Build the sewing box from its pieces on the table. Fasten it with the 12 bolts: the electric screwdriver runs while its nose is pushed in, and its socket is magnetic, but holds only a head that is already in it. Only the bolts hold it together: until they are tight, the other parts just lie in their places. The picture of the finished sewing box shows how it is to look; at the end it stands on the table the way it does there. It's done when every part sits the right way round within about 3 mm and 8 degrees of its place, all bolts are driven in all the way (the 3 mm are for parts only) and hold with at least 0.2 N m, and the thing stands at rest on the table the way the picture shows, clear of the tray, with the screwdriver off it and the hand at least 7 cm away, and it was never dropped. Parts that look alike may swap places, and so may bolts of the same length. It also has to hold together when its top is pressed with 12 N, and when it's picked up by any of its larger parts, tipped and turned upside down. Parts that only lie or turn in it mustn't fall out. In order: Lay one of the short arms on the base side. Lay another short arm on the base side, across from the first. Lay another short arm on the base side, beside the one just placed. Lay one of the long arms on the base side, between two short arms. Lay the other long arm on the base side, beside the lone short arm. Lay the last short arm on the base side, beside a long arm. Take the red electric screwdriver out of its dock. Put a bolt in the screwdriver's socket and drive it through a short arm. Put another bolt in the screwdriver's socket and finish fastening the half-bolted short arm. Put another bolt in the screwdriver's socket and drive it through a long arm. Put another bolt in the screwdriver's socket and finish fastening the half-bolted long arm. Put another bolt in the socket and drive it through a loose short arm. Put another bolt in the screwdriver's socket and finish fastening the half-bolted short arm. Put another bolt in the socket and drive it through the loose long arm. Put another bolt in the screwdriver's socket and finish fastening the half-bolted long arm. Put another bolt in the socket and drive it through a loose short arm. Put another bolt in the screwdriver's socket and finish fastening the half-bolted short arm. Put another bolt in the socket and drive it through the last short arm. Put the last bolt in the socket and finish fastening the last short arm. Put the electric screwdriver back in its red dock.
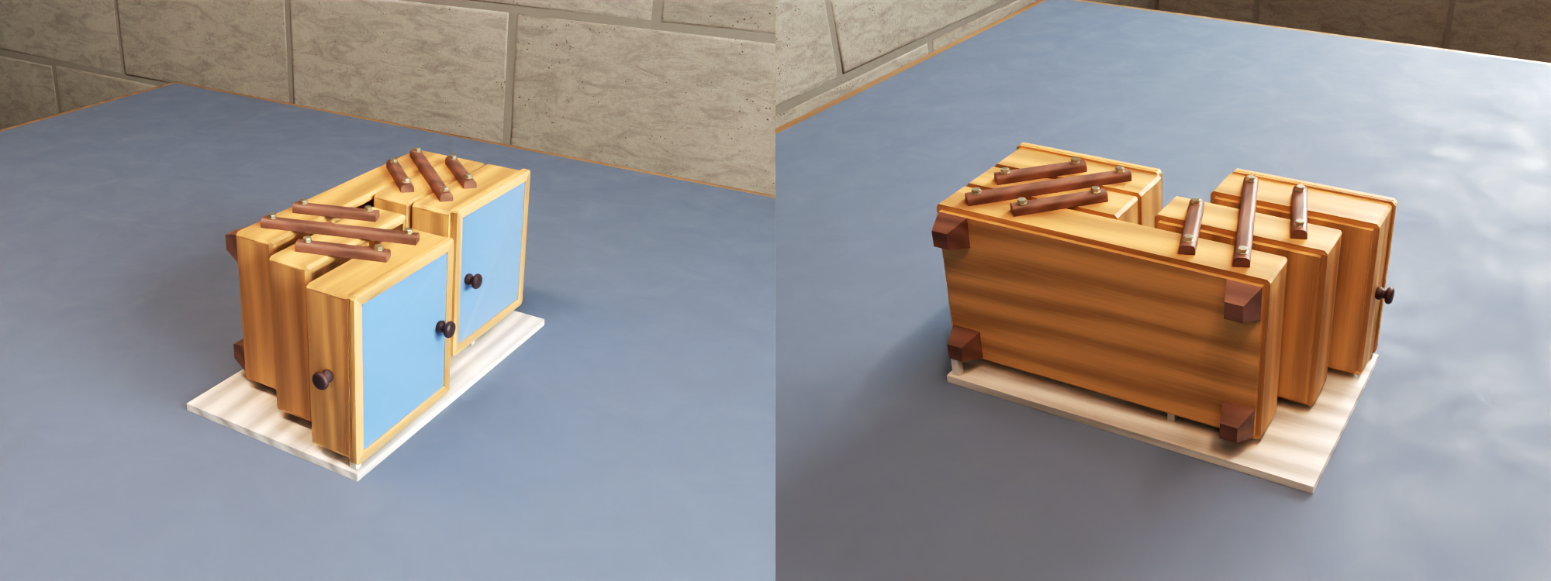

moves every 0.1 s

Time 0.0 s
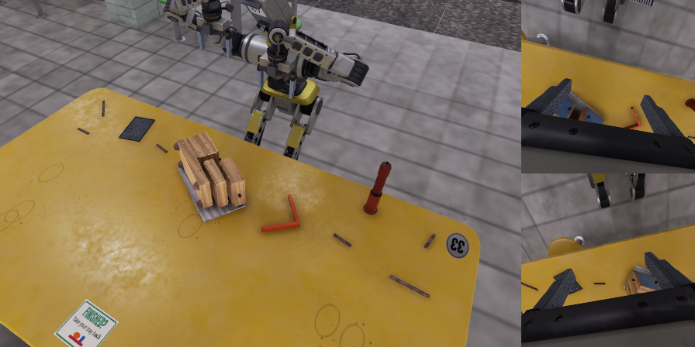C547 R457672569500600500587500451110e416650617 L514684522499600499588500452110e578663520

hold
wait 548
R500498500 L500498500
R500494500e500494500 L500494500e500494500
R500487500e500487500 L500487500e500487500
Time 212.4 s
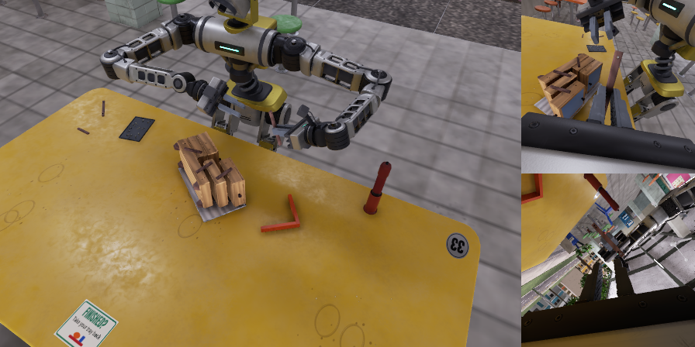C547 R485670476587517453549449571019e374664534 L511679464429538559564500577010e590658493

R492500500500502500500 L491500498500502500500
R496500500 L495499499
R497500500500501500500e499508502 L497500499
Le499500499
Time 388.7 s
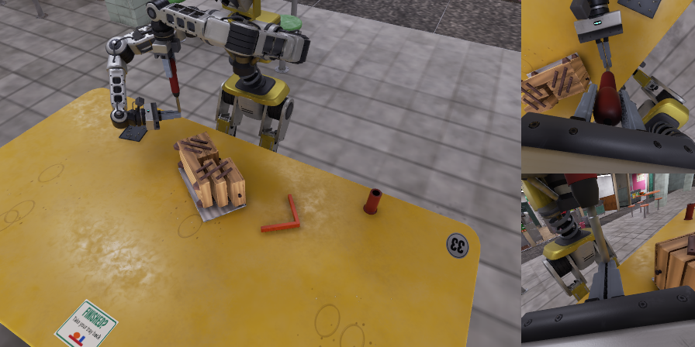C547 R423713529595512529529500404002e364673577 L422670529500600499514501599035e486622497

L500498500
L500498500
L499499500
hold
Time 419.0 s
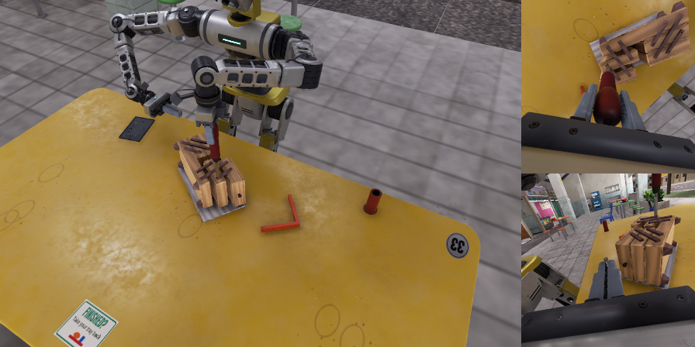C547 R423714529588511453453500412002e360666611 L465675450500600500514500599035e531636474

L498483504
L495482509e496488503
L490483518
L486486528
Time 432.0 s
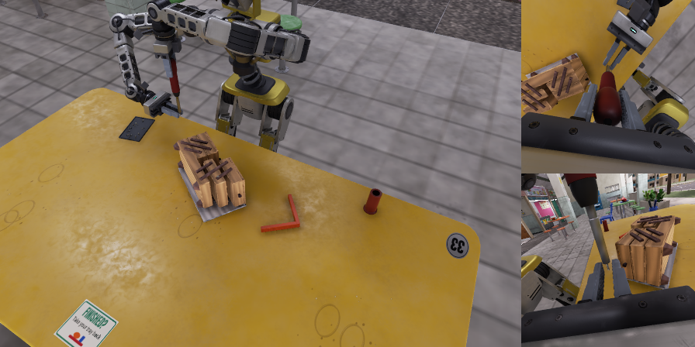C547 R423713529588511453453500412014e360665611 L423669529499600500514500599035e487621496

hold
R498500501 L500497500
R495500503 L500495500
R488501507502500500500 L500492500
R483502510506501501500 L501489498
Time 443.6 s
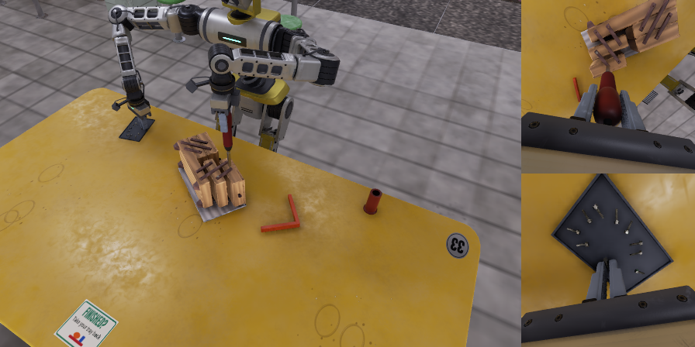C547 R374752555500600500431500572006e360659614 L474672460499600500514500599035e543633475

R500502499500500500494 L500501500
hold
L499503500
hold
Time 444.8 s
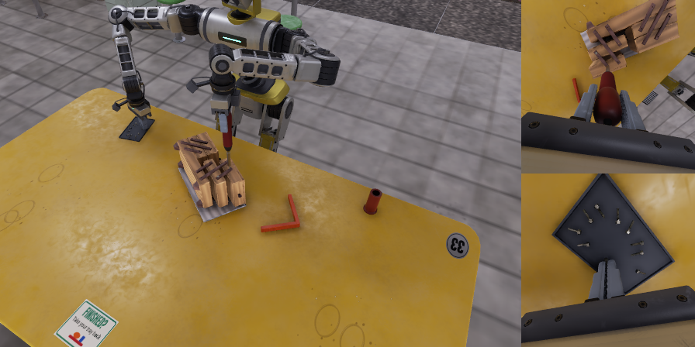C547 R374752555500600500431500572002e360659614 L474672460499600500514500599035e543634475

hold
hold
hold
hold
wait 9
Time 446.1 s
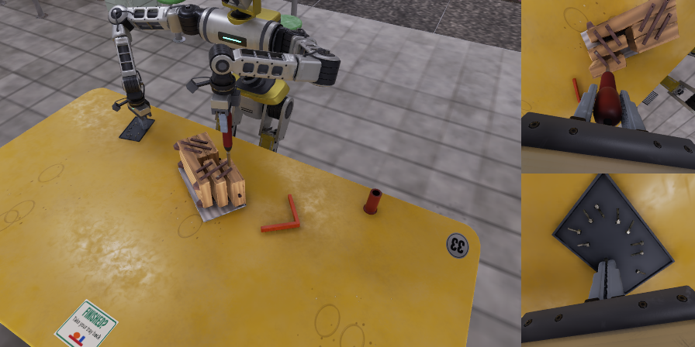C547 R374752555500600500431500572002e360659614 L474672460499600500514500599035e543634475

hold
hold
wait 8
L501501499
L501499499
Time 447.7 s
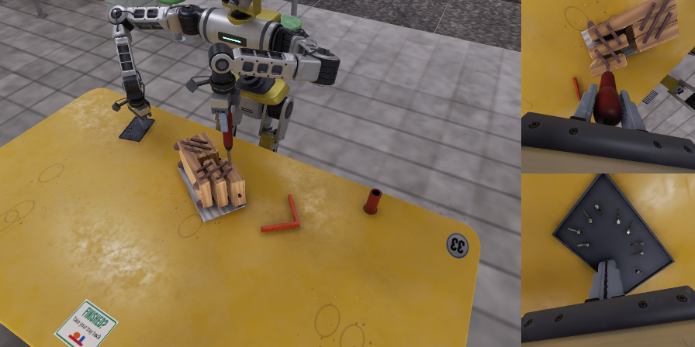C547 R374752555500600500431500572002e360659614 L475671460499600500514500599035e543633476

L500499500
L500501501
hold
L499502500
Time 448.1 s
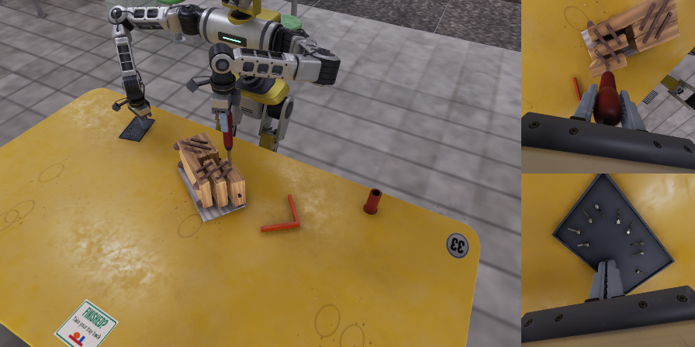C547 R374752555500600500431500572002e360659614 L475672460499600500514500599035e543633476

L499502500
L500502500
L500503500
L500504500
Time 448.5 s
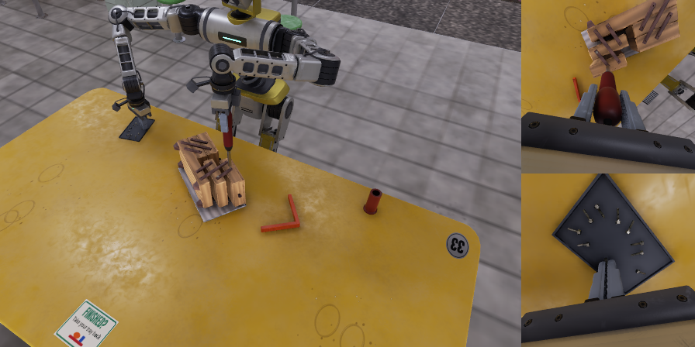C547 R374752555500600500431500572002e360659614 L475672460499600500514501599035e543634475

L500504499
L500504499
hold
L500504500
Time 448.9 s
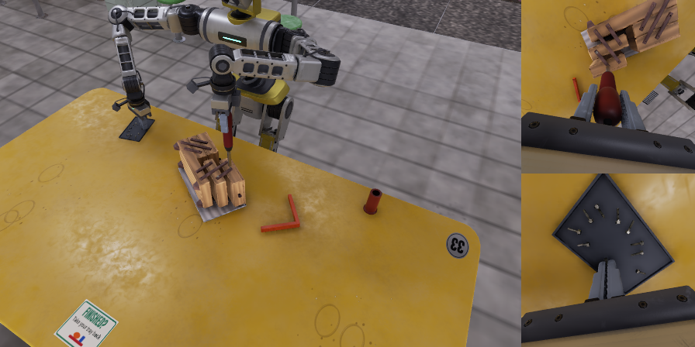C547 R374752555500600500431500572002e360659614 L475673460499600500514501599035e543634475

hold
hold
hold
hold
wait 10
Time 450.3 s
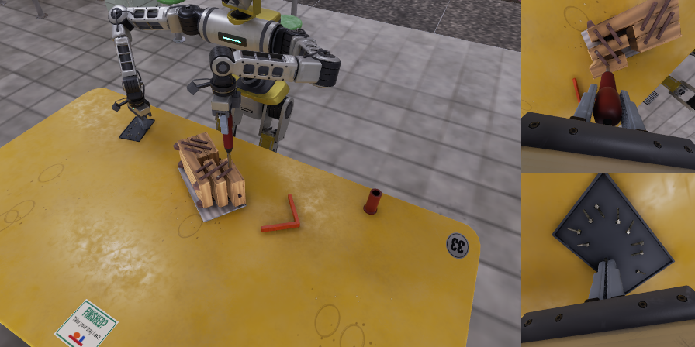C547 R374752555500600500431500572002e360659614 L475674460499600499514501599035e544634475

hold
hold
hold
hold
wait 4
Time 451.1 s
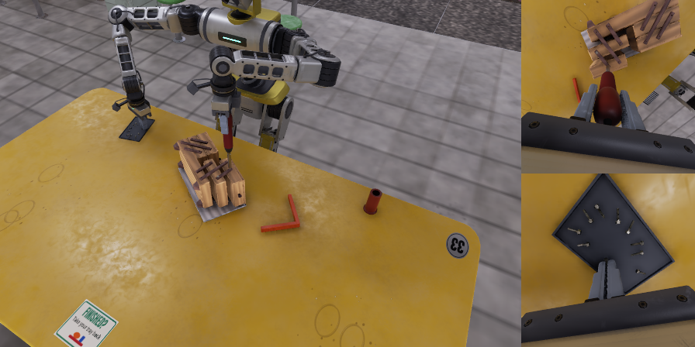C547 R374752555500600500431500572002e360659614 L475674460499600499514501599035e544634475

hold
hold
hold
hold
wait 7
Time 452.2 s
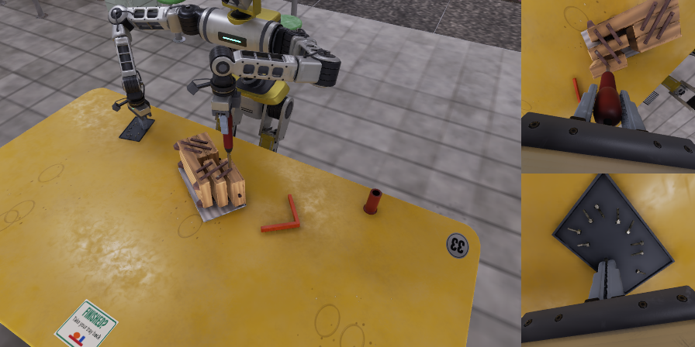C547 R374752555500600500431500572002e360659614 L475674460499600499514501599035e544634475

hold
hold
hold
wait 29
R500501500
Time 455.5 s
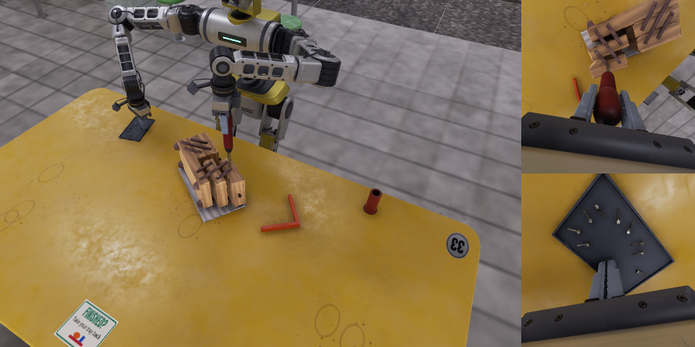C547 R374752555500600500431500572002e360659614 L475674460499600499514501599035e544634475

R500498500 L500500500
R500494500 L500501500
R501486499499499499500 L500504500
R503480498498498498500 L500506501
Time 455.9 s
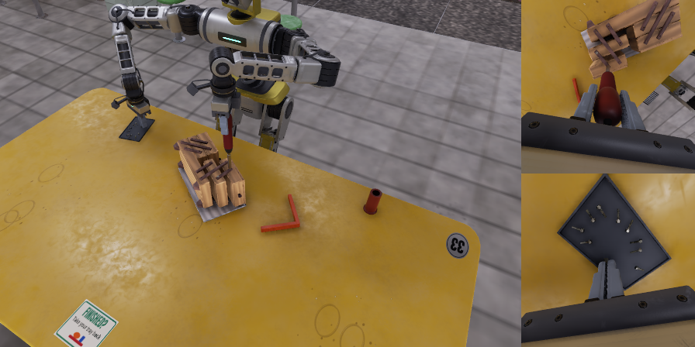C547 R374748554501600499430501571002e360658616 L474674460499600500514501599035e544635475

R507480496496493496500 L500507500
R512482494494487493500 L500508500
R517485491491482489500
R521487488489479487500 L500506500
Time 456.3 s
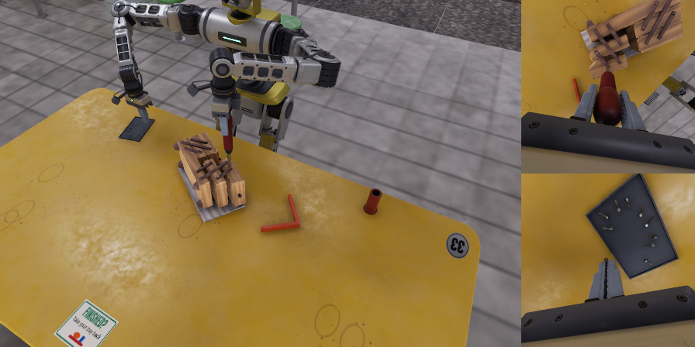C547 R380741551514599490418517555002e362656621 L474675460499600499514501599035e544635475

R522489487488478487500
R523489488487477487500
R522489488485478488500 L500507499
R522488488484479489500
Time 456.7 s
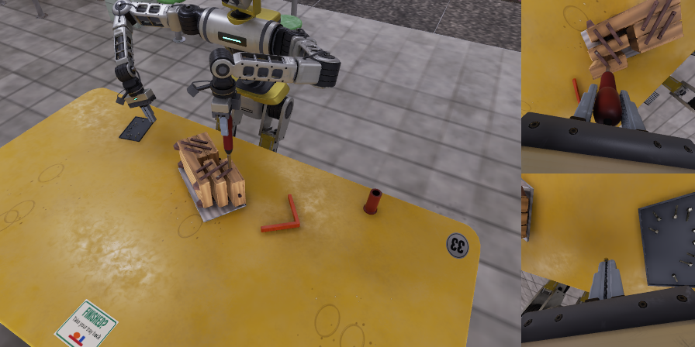C547 R390736546536591479411540520002e362656623 L474675460499600499514501599035e544635475

R522488488483479489500
R522487488481480490500
R522487488479481491500
R521487488478481491500 L500507500
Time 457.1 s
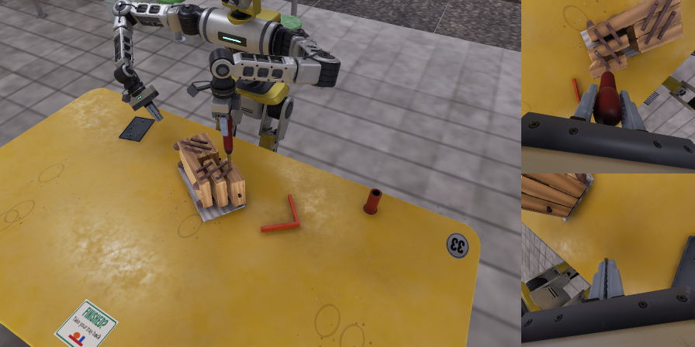C547 R399731541556576468417553481002e362657623 L474675460499600499514501599035e544635475

R521487488477482491500
R522486488476484492500
R521486489476485493500
R520486490475486493500 L500507499
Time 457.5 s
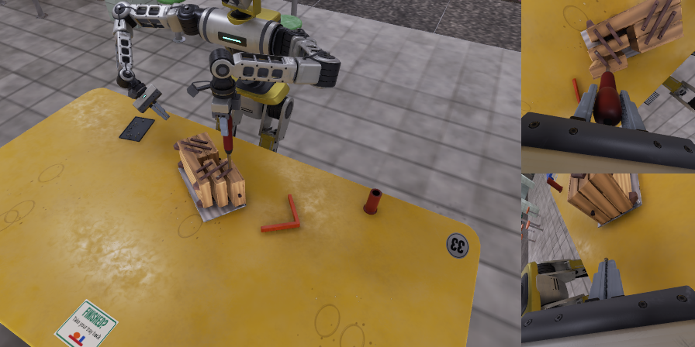C547 R408725537572556460432548445002e362658622 L474676460499600499514501599035e544635475

R519485489474488494500
R519485489474490495500e498505491
R520485489473491495500
R521486489472492495500 L500507499
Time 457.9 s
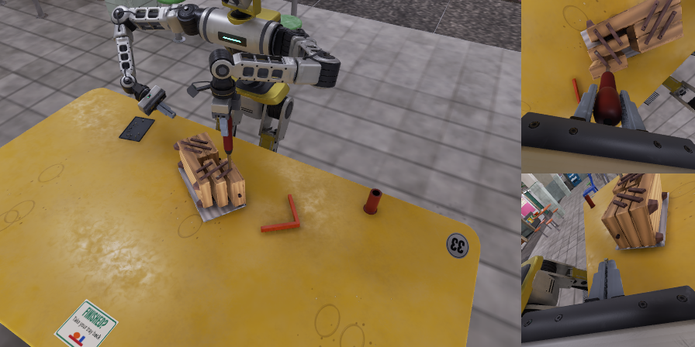C547 R417718532582533454445526421002e361661618 L474676460499600499514501599035e544635475

R519487491473493495500
R515487492475494495500
R511490494481496496500 L500507500
R507493495488498498500
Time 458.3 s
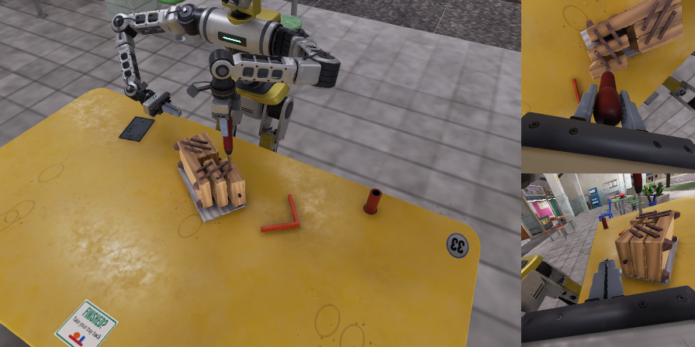C547 R423713529587513453452503412002e361666614 L474676460499600499514501599035e544635475

L500507499
R501499499 L500507499
hold
L500508500
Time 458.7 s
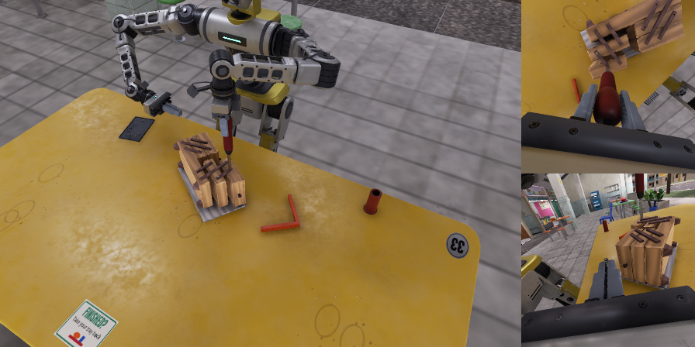C547 R423713529587512453452500412002e361667613 L474676460499600499514501599035e544635475

hold
hold
hold
hold
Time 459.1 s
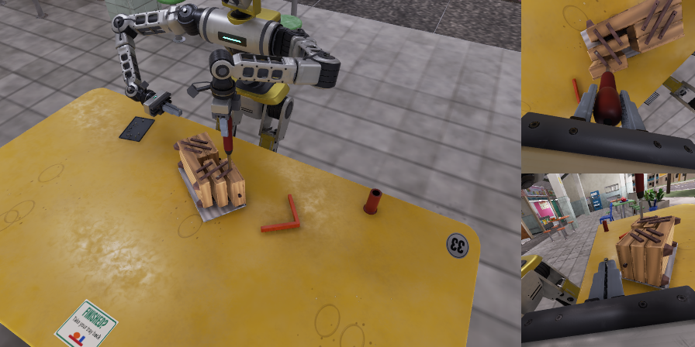C547 R423713529587512453453501412002e361667613 L474676460499600499514501599035e544635475

hold
hold
L500507499
hold
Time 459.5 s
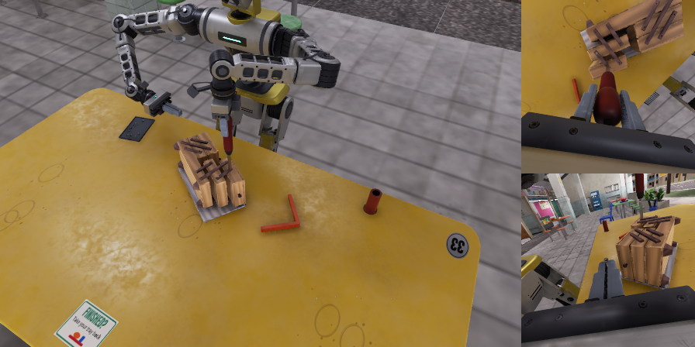C547 R423713529587512453453501412002e361667613 L474676460499600499514501599035e544636475

hold
hold
hold
hold
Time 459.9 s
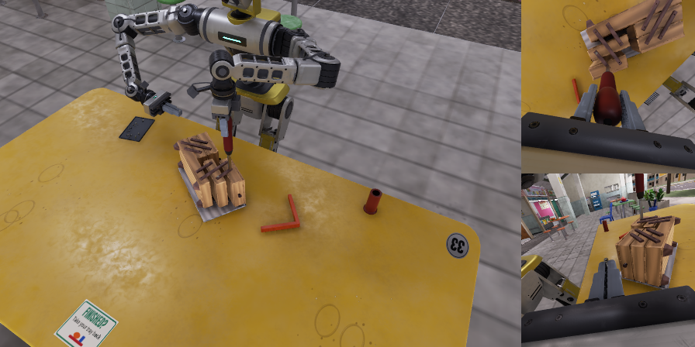C547 R423713529587512453453501412002e361667613 L474676460499600499514501599035e544636475

hold
hold
hold
hold
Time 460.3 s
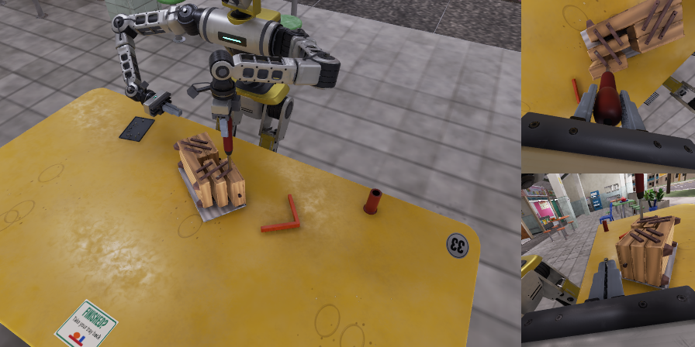C547 R423713529587512453453501412002e361667613 L474676460499600500514501599035e544636475

hold
hold
hold
hold
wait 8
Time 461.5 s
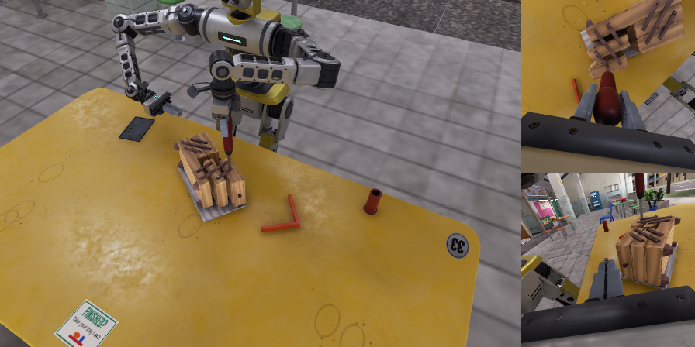C547 R423713529587512453453501412002e361667613 L474676460499600499514501599035e544636475

hold
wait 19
L500504499
L500502499
L499499499
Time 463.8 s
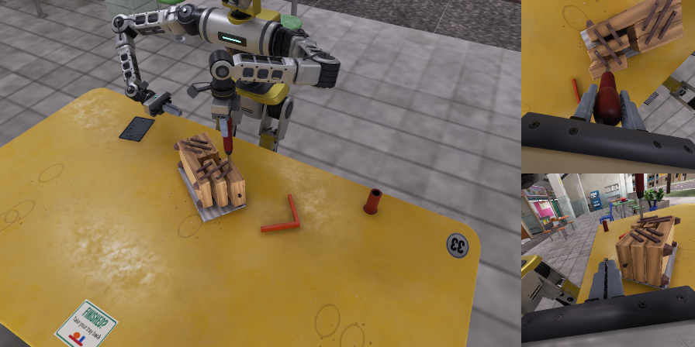C547 R423713529587512453453501412002e361667613 L474676460499600500514500599035e544636475

L500496500
L500492500
L499486501500500500500
R500500500499499500500 L497481505
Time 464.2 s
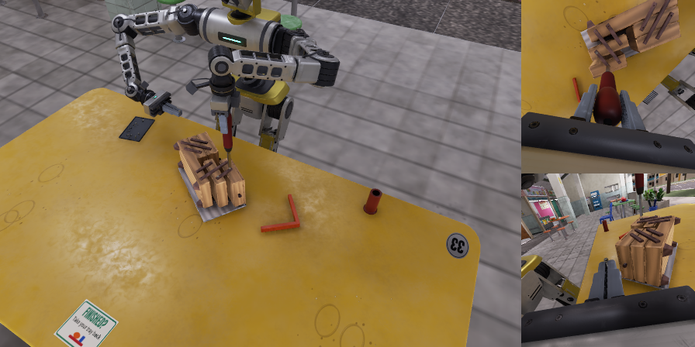C547 R423713529588512453453501412002e361667613 L474672460500600500514500599035e543634475

L491482512
R500500500500500500500 L485483520
L479485528
L475489534
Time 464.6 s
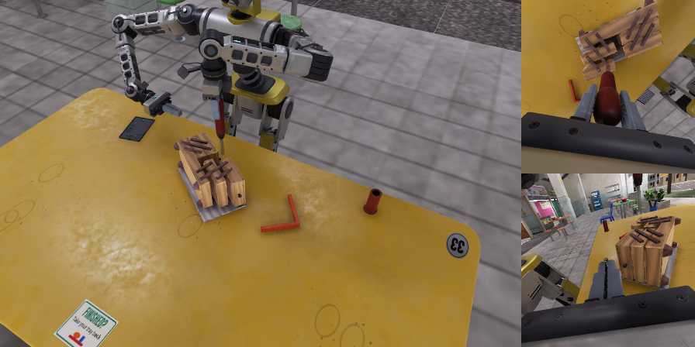C547 R423713529588512453453500412002e361667613 L467666469500600500514500599035e538630476

L472491537e477487503
L472492538
L472493538
L471494538
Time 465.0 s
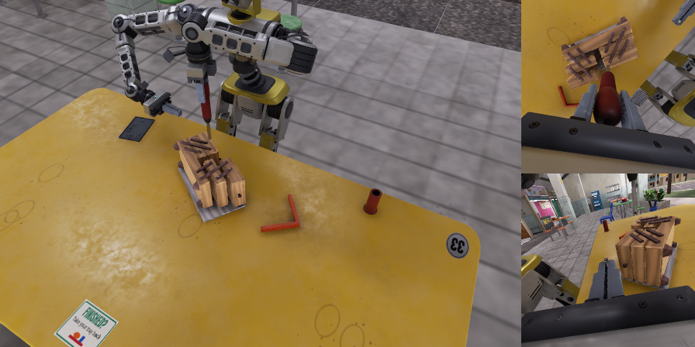C547 R423713529588511453453500412002e361667613 L455663485500600500514500599035e527625477

L471493538
L472493539
L473492538
L472492538
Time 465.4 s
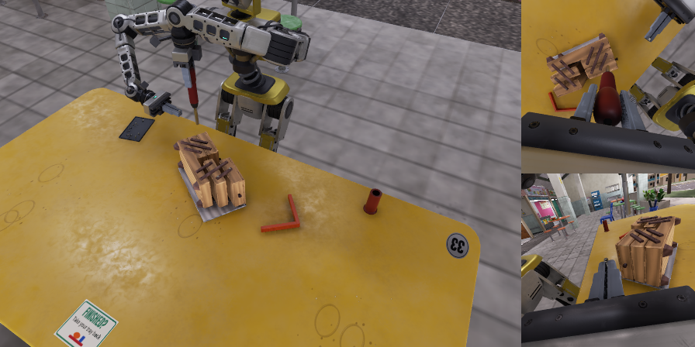C547 R423713529588511453453500412002e361667613 L443660502500600500514500599035e513621481

L471492539
L471493539e468487521
L472493538
L474494536
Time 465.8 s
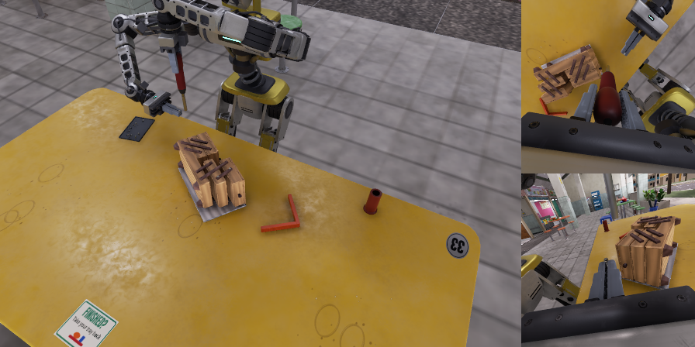C547 R423713529588511453453500412002e361667613 L430657518499600500514500599035e498616490

L476495532
L480497526
L486499517
L493501509
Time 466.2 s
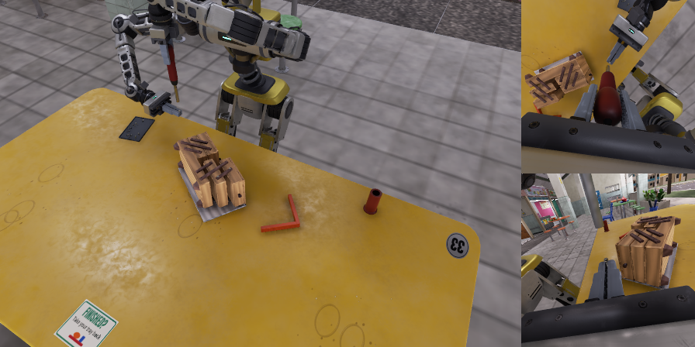C547 R423713529588511453453500412002e361667613 L423657528499600500514500599035e488615498

L497501504
hold
hold
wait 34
L500501500
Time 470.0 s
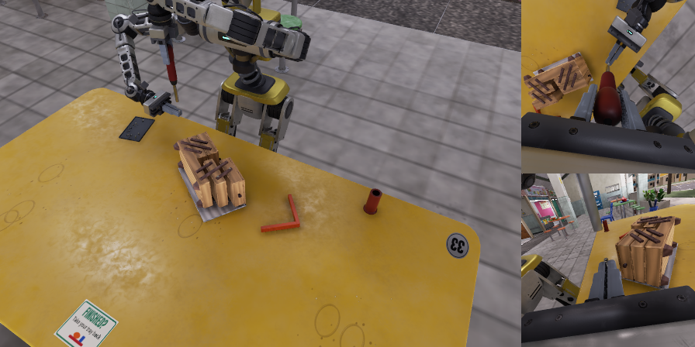C547 R423713529588511453453500412002e361667613 L423657529499600500514500599035e488615499

L501504500
L501510500
L500515501
L499517501
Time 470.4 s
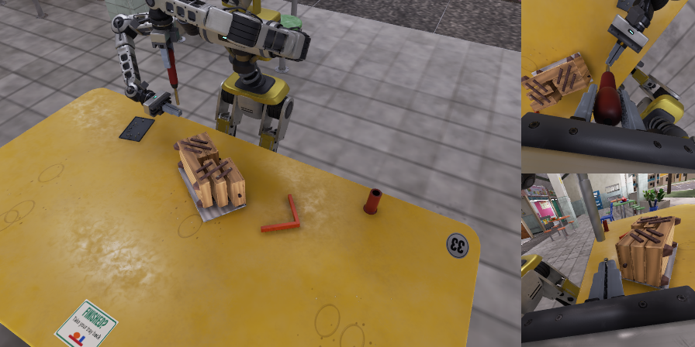C547 R423713529588511453453500412002e361667613 L423661529499600500514500599035e487617498

L499515501
L500511500
L501507501
L500505500
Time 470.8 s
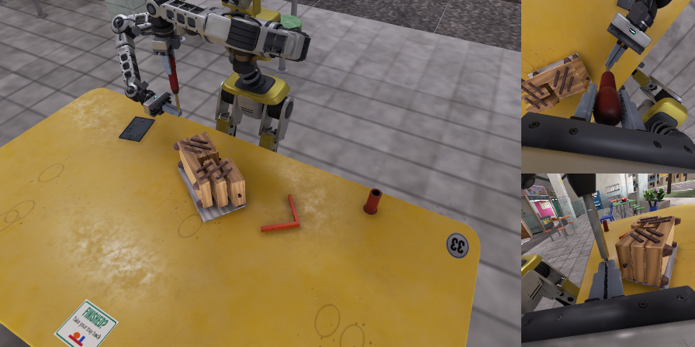C547 R423713529588511453453500412002e361667613 L423667529499600500514500599035e487619496

L500504500
L500505500
L500506501
L500507501
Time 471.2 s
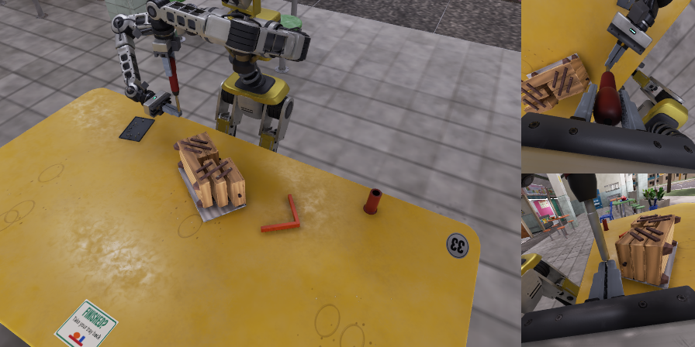C547 R423714529587512453453500412002e361667613 L422668529499600500514500599035e487620496

L500506501
L500505500
hold
L500503500500500501500
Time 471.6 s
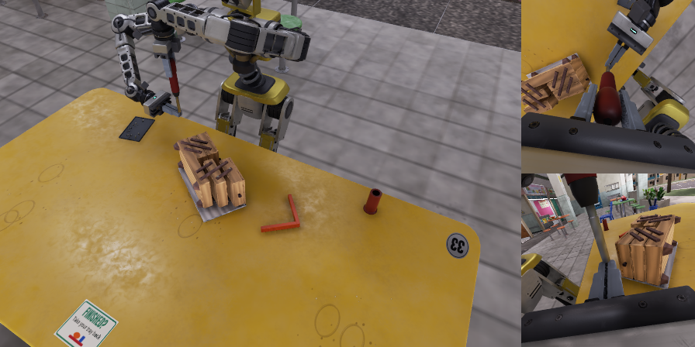C547 R423713529588512453453500412001e361667613 L422669529499600499514501599035e487620496

hold
L500500501
L500498501
L500498501
